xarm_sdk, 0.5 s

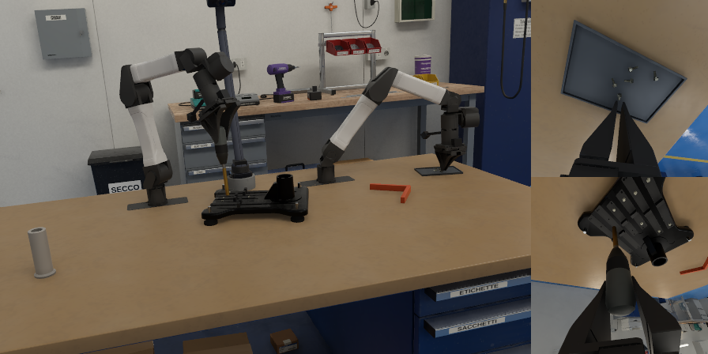R 255 -99 993, 41 28 -87, -63 78 -4, 37. L 152 716 782, 9 1 -100, 1 100 1, 8. Camera 1686 -300 1251, -94 22 -26, 24 97 -6
right.set_servo_cartesian([254.8, -99.0, 992.9, -177.2, 29.6, -139.6])
right.set_gripper_position(422)
left.set_servo_cartesian([152.0, 716.5, 781.9, 179.6, 4.9, 179.6])
left.set_gripper_position(88)

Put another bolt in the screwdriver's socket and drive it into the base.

right.set_servo_cartesian([280.7, -72.1, 1019.8, -182.9, 48.2, -161.6])
right.set_gripper_position(309)
left.set_servo_cartesian([151.4, 714.4, 775.5, 179.8, 4.9, 179.6])
